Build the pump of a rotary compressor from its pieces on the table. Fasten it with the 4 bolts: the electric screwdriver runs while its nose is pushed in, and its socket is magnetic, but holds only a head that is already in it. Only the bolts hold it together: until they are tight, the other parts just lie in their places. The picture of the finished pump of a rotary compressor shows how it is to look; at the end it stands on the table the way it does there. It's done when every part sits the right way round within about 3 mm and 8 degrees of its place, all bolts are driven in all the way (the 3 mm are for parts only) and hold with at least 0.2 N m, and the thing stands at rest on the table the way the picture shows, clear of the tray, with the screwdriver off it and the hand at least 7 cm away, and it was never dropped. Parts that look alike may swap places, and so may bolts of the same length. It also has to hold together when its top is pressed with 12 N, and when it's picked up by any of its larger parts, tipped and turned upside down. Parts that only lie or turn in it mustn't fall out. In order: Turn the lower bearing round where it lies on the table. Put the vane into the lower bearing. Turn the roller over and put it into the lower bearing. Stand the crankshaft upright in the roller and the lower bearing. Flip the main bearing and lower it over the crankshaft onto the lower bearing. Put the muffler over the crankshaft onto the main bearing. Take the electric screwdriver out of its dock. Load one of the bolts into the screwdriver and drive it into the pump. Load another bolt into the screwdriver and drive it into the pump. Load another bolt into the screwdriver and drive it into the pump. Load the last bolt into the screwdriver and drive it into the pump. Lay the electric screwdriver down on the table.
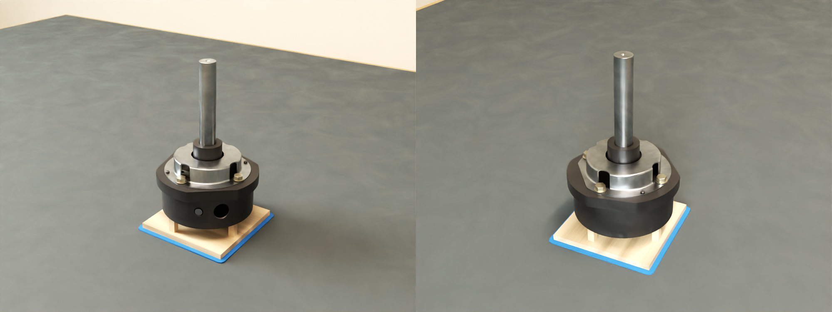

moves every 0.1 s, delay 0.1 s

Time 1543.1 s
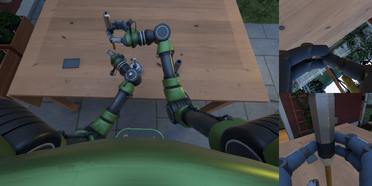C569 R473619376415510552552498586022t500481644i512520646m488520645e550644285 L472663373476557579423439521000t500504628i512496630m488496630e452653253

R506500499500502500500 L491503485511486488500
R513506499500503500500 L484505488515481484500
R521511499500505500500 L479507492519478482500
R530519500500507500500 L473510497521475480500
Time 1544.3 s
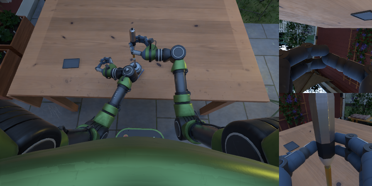C569 R501643376429511569570498572022t500481644i512520646m488520645e559651265 L443675371439529574425510434000t500504628i512496630m488496630e456652264

R511515498500503500500 L460515506522472480500
R505508498 L461515506521471480500
L462514506521471480500
L464512507520470481500
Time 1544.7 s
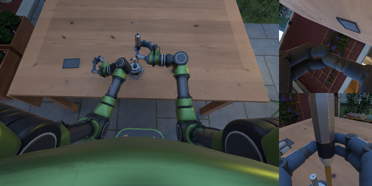C569 R505648376431511572572498569022t500481644i512520646m488520645e560652262 L431680372425528560451539422000t500504628i512496630m488496630e456651270

L466511507520470481500
L468510507520470481500
L469509506519469481500
L470508507519469481500
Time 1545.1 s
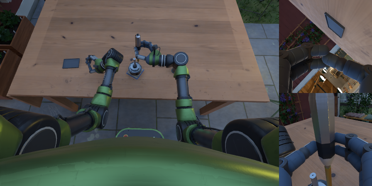C569 R505648375431511572572498569022t500481644i512520646m488520645e560652262 L418685375414535536496567426000t500504628i512496630m488496630e455647284

L471507507518469481500
L472507508518469481500
L473506508518469481500
L474505507518468481500
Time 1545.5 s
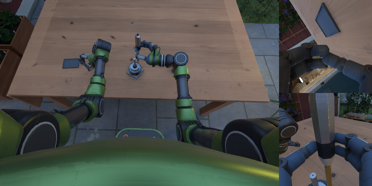C569 R505648375431511572572498569022t500481644i512520646m488520645e560652262 L410688377413547516531577444000t500504628i512496630m488496630e451643292

L474504507518468481500
L474504507518468481500
L475504507518469481500
L476503507517469481500
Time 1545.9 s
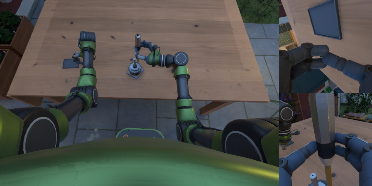C569 R505648375431511572572498569022t500481644i512520646m488520645e560652262 L402691379423564496563575478000t500504628i512496630m488496630e444638300

L477503507517469481500
L477503507517468481500
L478503507517468481500
L479503507517468481500
